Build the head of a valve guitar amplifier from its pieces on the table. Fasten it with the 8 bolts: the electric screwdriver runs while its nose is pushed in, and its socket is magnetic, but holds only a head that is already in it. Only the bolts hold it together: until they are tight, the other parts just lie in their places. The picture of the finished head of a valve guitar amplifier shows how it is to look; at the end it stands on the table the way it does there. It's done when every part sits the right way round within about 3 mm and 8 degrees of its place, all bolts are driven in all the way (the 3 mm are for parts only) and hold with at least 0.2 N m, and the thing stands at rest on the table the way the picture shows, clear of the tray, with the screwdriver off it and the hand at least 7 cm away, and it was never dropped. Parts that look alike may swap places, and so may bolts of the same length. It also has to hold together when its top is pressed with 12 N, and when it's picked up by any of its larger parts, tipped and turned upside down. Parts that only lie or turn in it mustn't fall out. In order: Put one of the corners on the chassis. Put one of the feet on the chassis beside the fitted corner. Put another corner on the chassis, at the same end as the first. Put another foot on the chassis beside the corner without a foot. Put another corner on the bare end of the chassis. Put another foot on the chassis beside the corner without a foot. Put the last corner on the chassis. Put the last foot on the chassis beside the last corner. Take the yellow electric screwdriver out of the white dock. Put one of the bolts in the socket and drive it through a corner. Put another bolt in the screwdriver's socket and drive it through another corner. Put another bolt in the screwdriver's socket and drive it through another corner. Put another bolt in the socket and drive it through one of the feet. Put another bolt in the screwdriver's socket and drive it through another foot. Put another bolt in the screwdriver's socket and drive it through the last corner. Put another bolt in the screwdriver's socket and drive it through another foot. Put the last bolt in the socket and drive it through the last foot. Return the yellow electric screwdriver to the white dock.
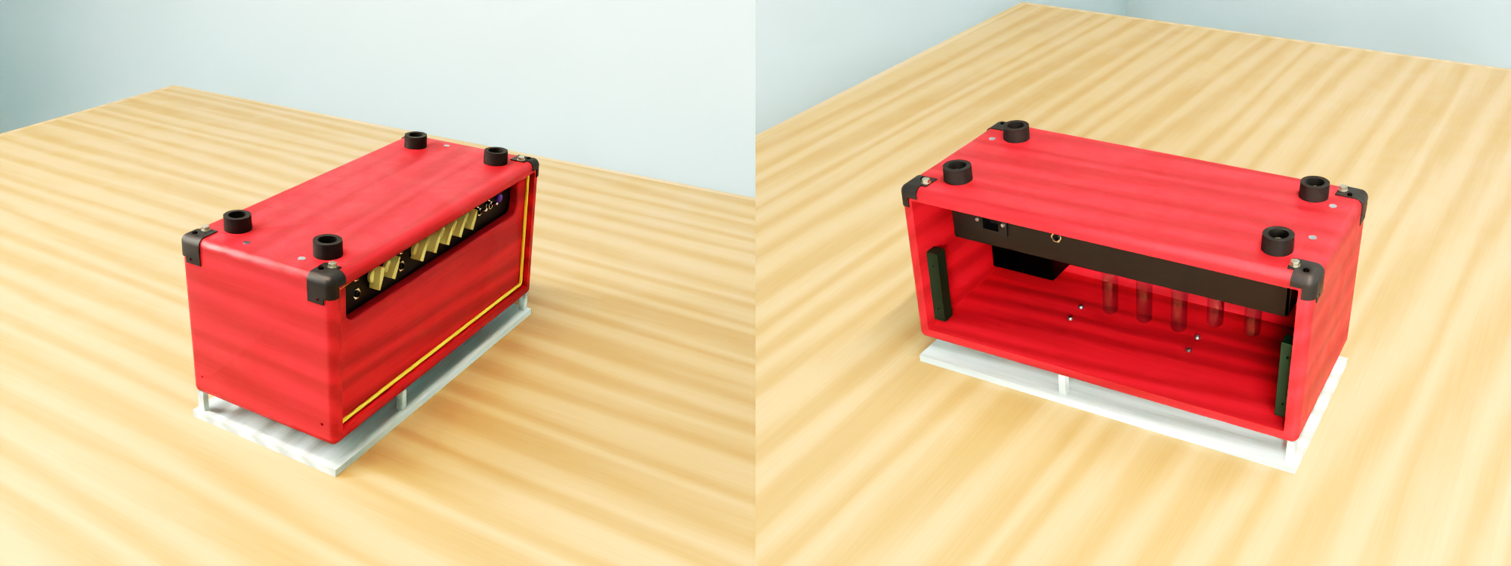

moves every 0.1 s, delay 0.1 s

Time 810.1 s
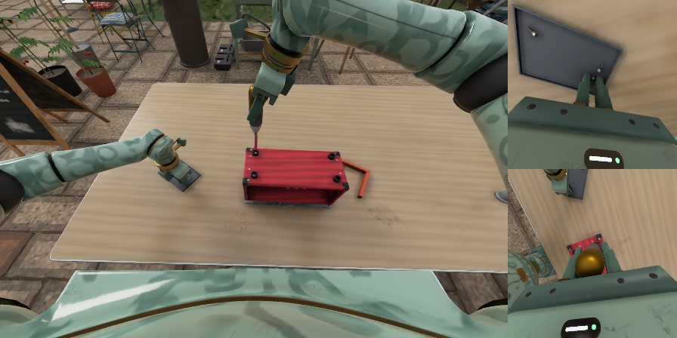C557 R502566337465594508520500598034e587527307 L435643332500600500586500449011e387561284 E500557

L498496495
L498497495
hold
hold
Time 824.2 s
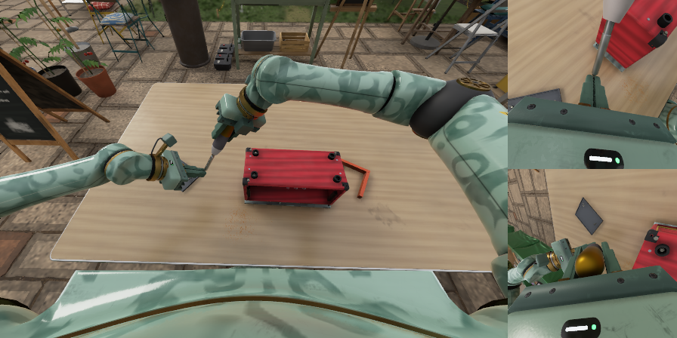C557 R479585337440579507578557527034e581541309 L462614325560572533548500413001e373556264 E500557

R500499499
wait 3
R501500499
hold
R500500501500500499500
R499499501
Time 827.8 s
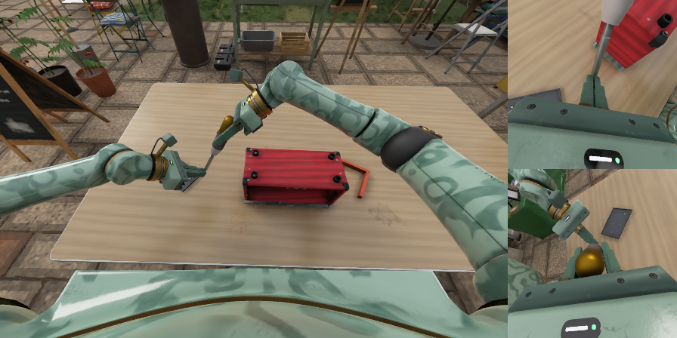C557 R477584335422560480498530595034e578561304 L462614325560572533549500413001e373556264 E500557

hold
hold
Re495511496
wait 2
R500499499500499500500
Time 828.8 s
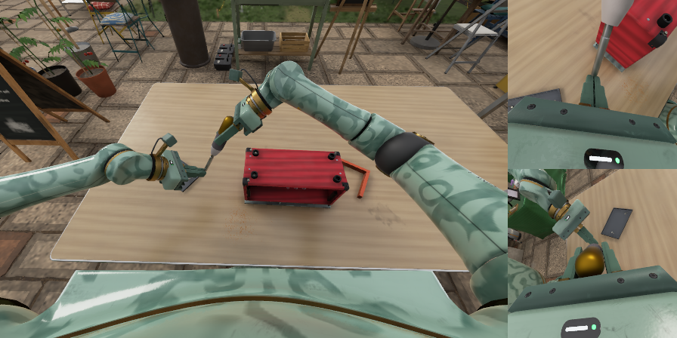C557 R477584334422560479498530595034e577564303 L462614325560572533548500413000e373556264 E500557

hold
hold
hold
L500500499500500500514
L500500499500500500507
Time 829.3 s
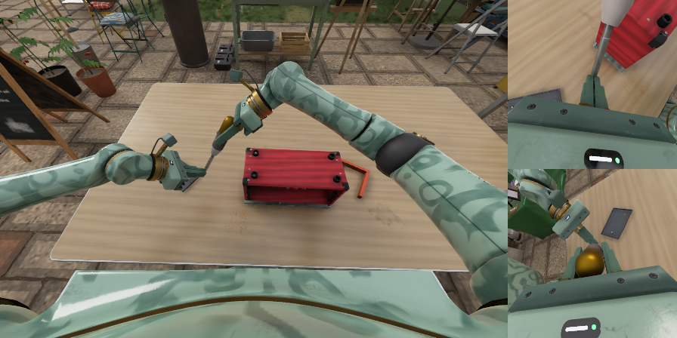C557 R477584334422559480498530595034e577564303 L462614325560572533548500413003e373556264 E500557

L500500499500500500497
hold
hold
hold
hold
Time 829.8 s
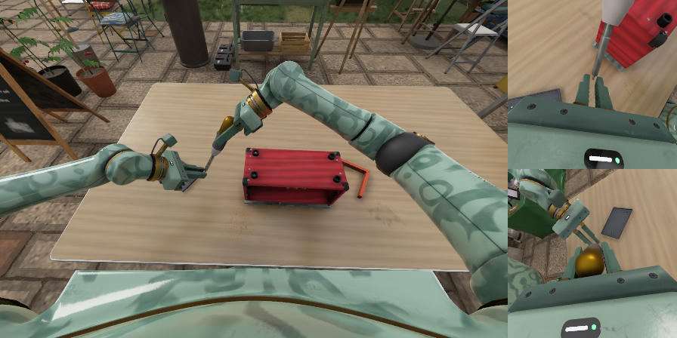C557 R477584334423560479498530595034e577564303 L462614325560572533548500412011e373556264 E500557

L499498498
L496497497
L492495495
L488493494
L488493493
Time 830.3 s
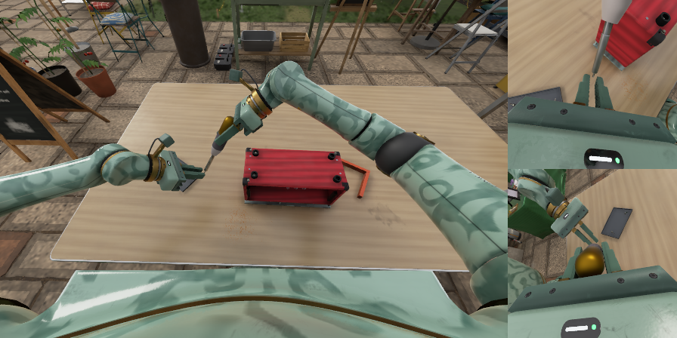C557 R477584334423560479498530595034e577564303 L460613324560572534548500413011e371555263 E500557

L491495494
L495497497
hold
hold
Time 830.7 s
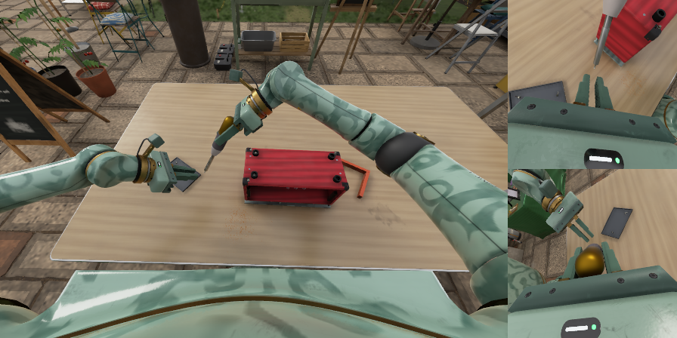C557 R477584334423560479498530595034e577564303 L456611322560572534549500413011e369551259 E500557

hold
hold
hold
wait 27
R503496498 L500501500498498500500
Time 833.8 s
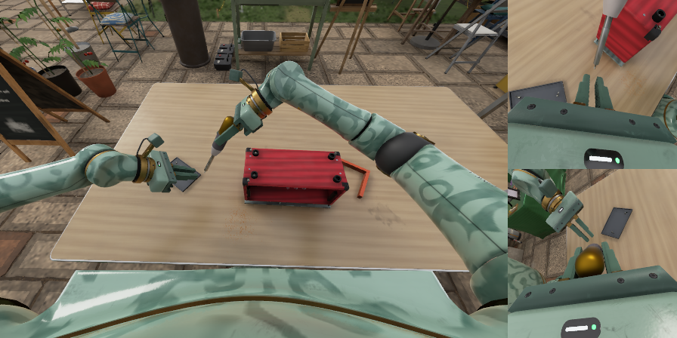C557 R477584334423560479498530595034e577564303 L456611322560572533548500413011e369551259 E500557

R507492497501499499500 L498504502495495501500
R516485495502497498500 L496507504490489502500
R525478492504495497500 L494511506485483502500
R534473490505494496500 L491515508480478503500
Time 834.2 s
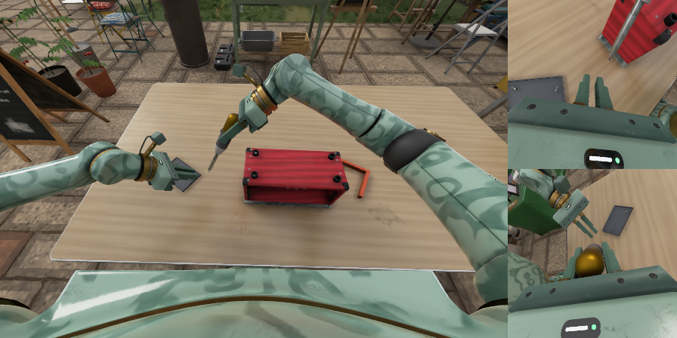C557 R482580333425562479496528596034e580562303 L455613323555577532558492419011e370552261 E500557

R541471486505493494500 L489517509477473505500
R545472483506492494500 L488519509476470506500
R547475482507491494500 L488520508478468506500
R548478483507490493500 L487520509480467507500
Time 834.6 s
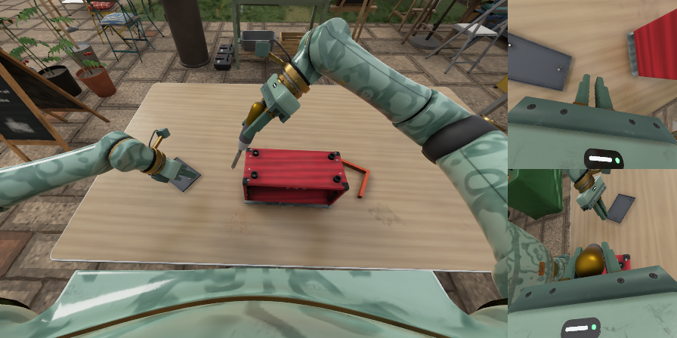C557 R500569327432570477488520597034e593553302 L451621327538590523586474455011e374557268 E500557

R550481485507490492500 L487520510481466509500
R552484486507490492500 L487519510483465510500
R554486486507490493500 L488517509485465510500e519506523
R554489485507490493500 L489516508487467510500
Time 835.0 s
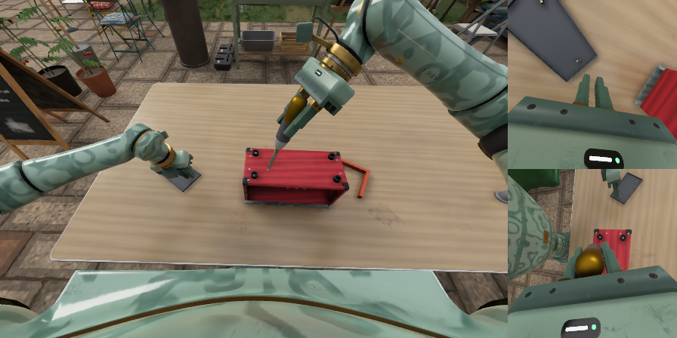C557 R521562320444580477476511596034e607543296 L445630332518598511598481510011e382562276 E500557

R554492485507490492500 L490515506489470510500
R553495484507490492500 L492514505493476509500
R552498484508490492500 L495512504496483506500
R550504485507490492500 L497508502498490504500
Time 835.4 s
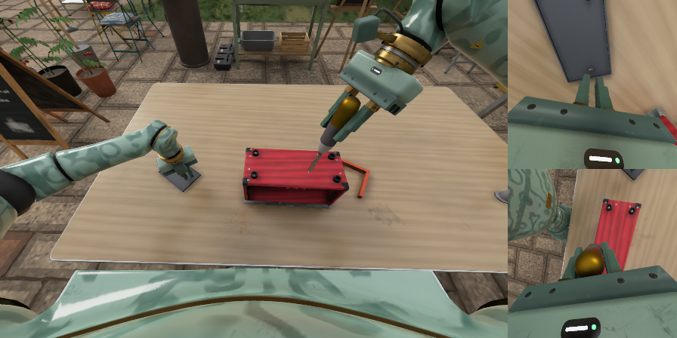C557 R544559313457588479464504593034e620537285 L441637335502600501587498550011e389564284 E500557

R547509486506491493500 L499505500
R538513488505493494500 L500503500
R527514491504495496500
R516511495502497498500
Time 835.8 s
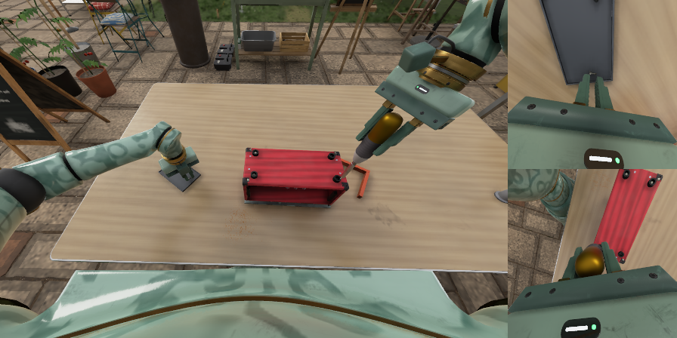C557 R562564308467593483453500588034e629536273 L441639335500600500583500555011e391566285 E500557

R507507497
R502503499500500499500
hold
L500499499
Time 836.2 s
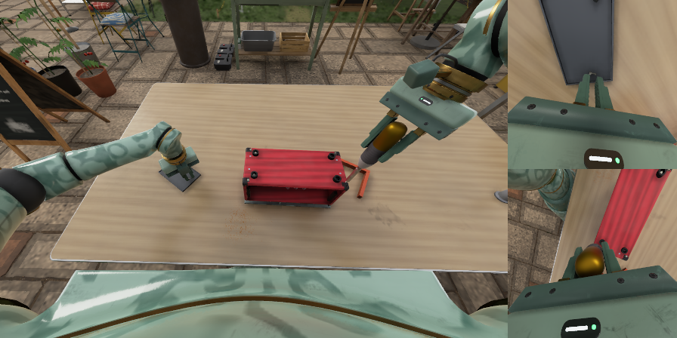C557 R565567307469594483452500588034e632537269 L441639335500600500584500555011e391566285 E500557

hold
hold
hold
hold
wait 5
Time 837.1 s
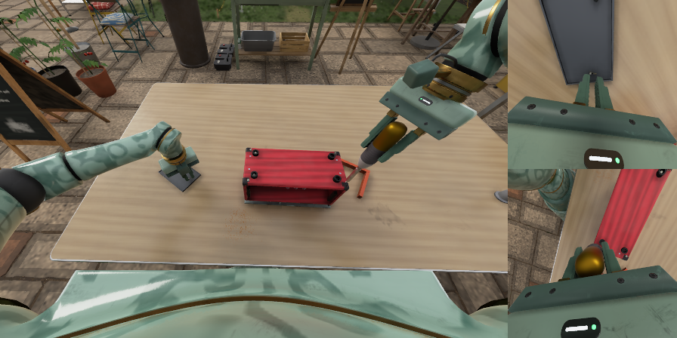C557 R565567307469594483452500588034e632537269 L441639335500600500584500555011e391566285 E500557

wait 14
R500499499
R500501499
R500503499
R500505499
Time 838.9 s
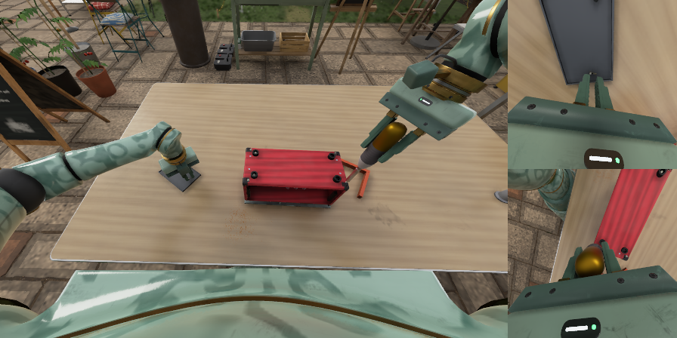C557 R565567307469594483452500588034e632537269 L441639335500600500584500555011e391566285 E500557

R501506499
R501505499
hold
R500500500
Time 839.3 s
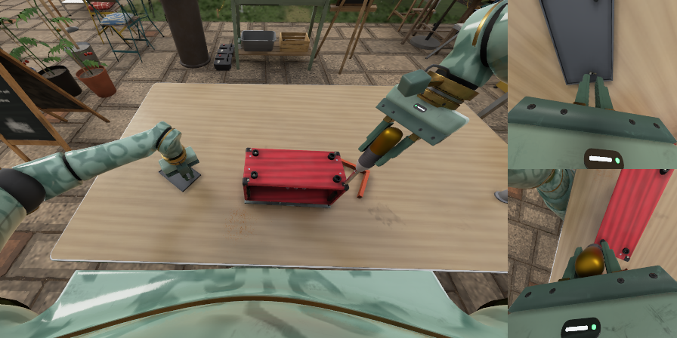C557 R565570307469594483452500588034e632538268 L441639335500600500584500555011e391566285 E500557

hold
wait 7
R499500499
R499501499
R500502500
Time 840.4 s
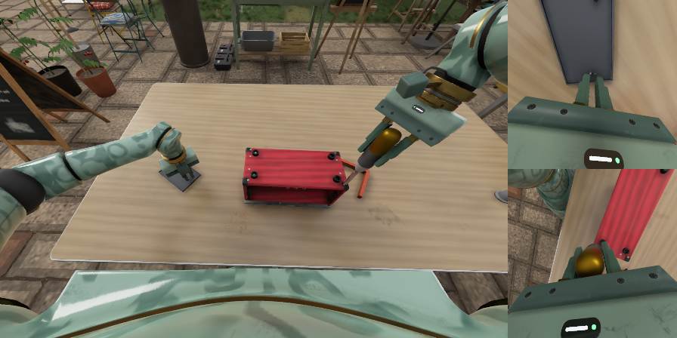C557 R565571307469594483452500588034e632538268 L441639335500600500584500555011e391566285 E500557

R500499500
hold
hold
R500498499
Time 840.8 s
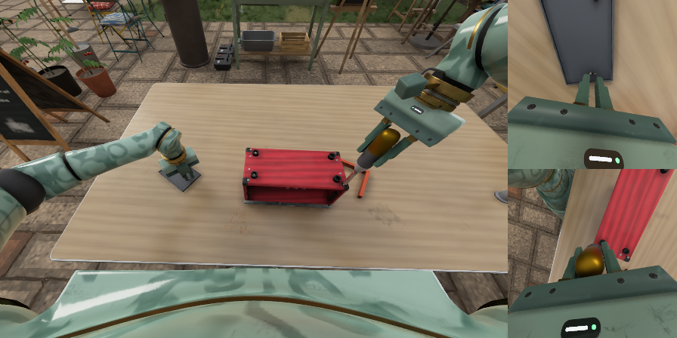C557 R565571307469594483452500588034e632538268 L441639335500600500584500555011e391566285 E500557

hold
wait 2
R501499500
R501499501
R500500501
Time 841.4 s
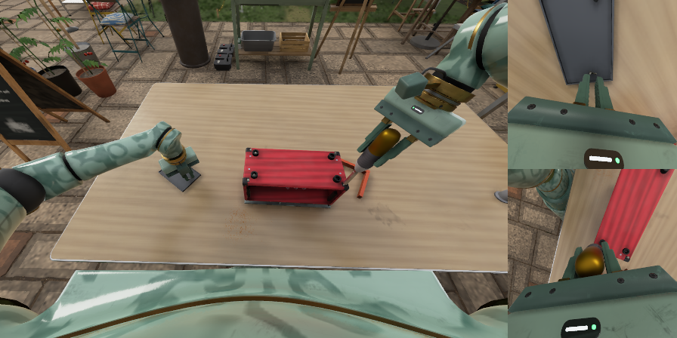C557 R565571307469594483452500588034e632538268 L441639335500600500584500555011e391566285 E500557

R498500499
hold
R500500497
hold
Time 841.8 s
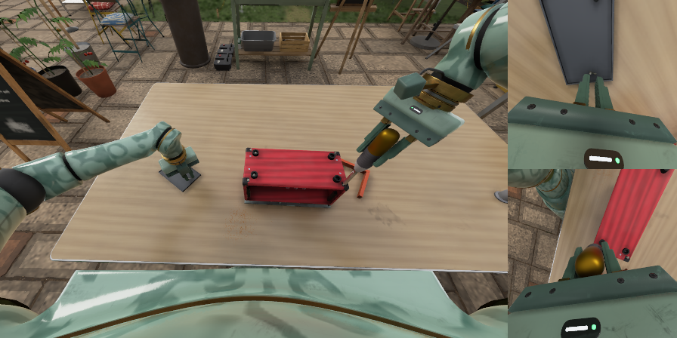C557 R565571307469594483452500588034e632538268 L441639335500600500584500555011e391566285 E500557

R502499500
R501499501
R499499501500500500500
R498500500
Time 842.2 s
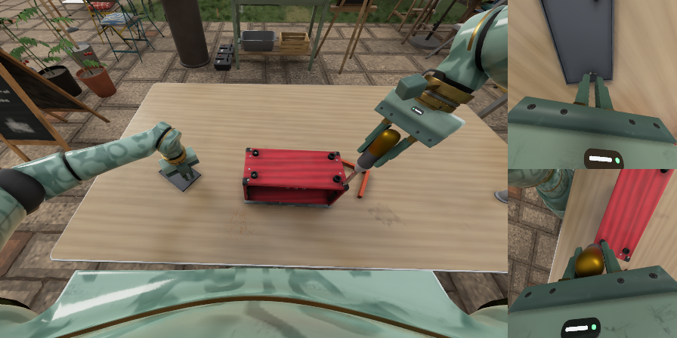C557 R565571307469594483452499588034e632539268 L441639335500600500584500555011e391566285 E500557

R499500498
hold
R501499499
R501500500
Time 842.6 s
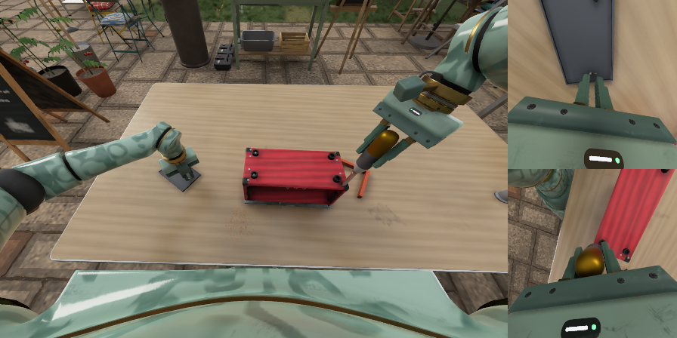C557 R565572307469594484452499588034e632539268 L441639335500600500584500555011e391566285 E500557

hold
hold
R499499500
hold
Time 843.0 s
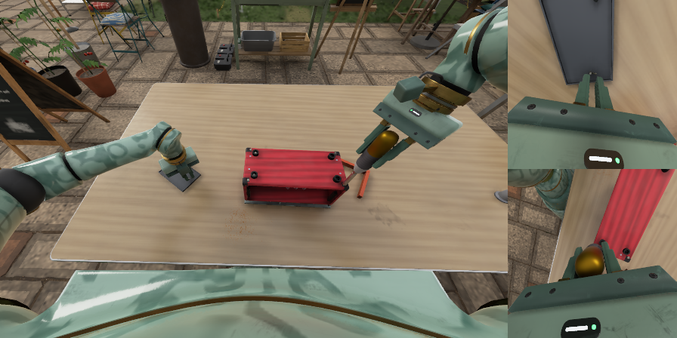C557 R565572307469594484452499588034e632539267 L441639335500600500584500555011e391566285 E500557

R500500499
hold
hold
R500500500
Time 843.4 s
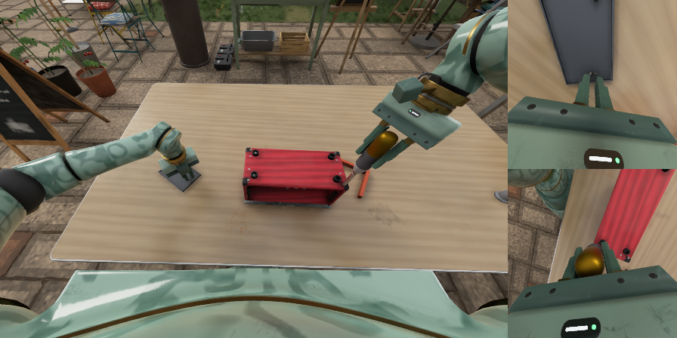C557 R565573307469594484452499588034e632539268 L441639335500600500584500555011e391566285 E500557

hold
hold
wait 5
R500501499
R500502499
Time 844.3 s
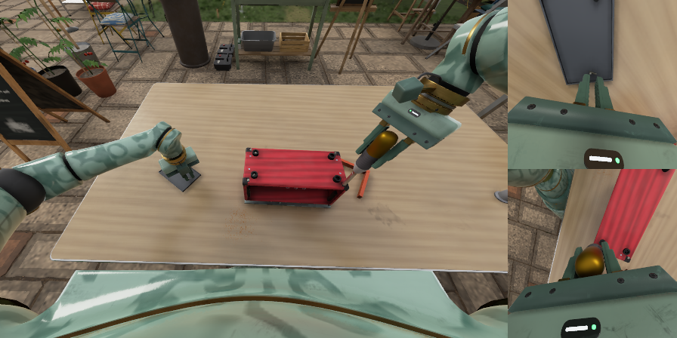C557 R565573307469594483452500588034e632539268 L441639335500600500584500555011e391566285 E500557

R500504499
R499505500
R499505500
hold
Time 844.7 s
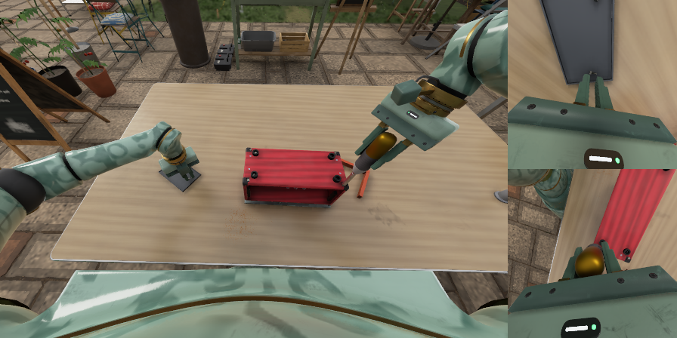C557 R565574307469594484452499588034e632539268 L441639335500600500584500555011e391566285 E500557

hold
hold
R500504500
hold
